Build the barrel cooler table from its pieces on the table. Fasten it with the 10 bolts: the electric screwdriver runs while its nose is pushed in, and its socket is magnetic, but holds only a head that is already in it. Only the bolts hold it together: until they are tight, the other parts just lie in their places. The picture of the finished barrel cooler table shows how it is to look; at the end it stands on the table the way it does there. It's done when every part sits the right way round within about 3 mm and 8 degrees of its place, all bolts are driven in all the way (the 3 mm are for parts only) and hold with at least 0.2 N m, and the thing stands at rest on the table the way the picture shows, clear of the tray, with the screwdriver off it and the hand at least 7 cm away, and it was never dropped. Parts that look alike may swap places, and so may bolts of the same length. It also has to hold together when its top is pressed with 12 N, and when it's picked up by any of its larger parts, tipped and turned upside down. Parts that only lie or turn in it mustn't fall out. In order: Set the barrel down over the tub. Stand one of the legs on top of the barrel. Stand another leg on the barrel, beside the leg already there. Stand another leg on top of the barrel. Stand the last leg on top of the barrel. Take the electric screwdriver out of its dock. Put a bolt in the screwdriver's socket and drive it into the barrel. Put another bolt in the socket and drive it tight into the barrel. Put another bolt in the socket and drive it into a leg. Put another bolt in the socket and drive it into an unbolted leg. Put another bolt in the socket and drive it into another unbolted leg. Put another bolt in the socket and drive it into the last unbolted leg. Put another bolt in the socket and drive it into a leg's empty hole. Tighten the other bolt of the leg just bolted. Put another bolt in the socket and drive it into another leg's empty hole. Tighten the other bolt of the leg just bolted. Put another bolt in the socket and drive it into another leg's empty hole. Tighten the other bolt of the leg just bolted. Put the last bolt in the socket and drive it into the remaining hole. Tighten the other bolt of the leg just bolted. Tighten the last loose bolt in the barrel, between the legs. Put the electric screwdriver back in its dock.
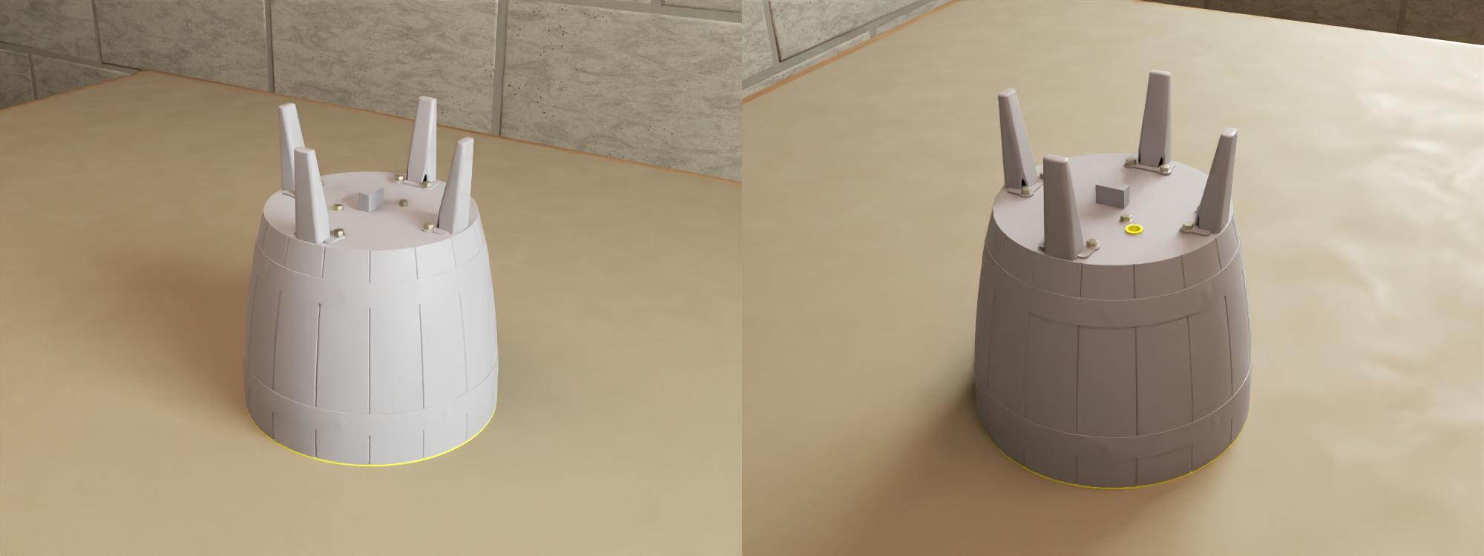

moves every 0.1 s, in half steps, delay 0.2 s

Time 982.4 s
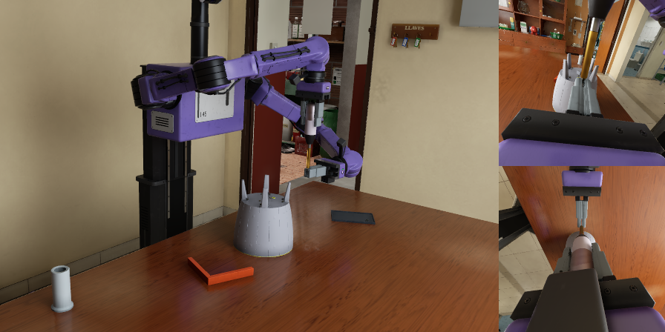C515 R550570633499600500582501443035e476529598 L551607634425501433433501575002e562584746

R500510500
R500512500
hold
R498508501
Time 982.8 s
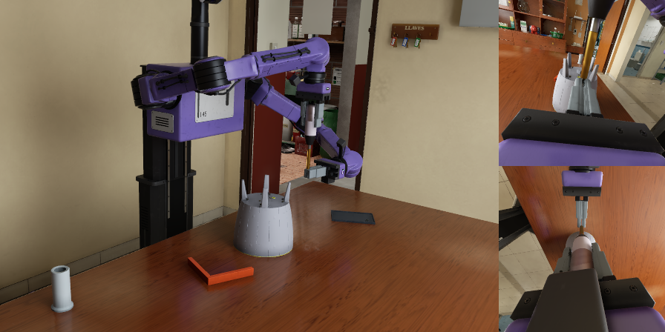C515 R550570633499600501582501443035e476530598 L551608634425502433433501575002e562584746

hold
hold
R500500500500500500490
R500496500500500500490
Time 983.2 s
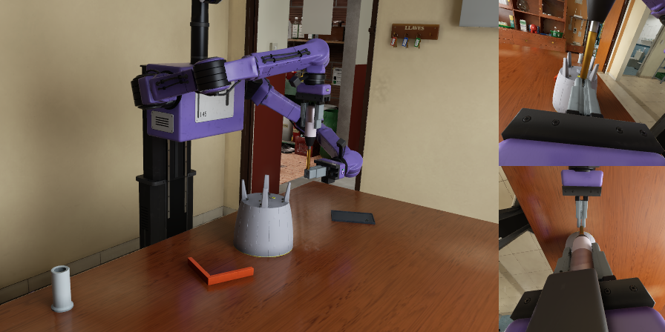C515 R550571633499600500582501443035e476530597 L552607634425502433433501575003e562584745

R500494500500500500490
R500494500500500500490
hold
R500496500
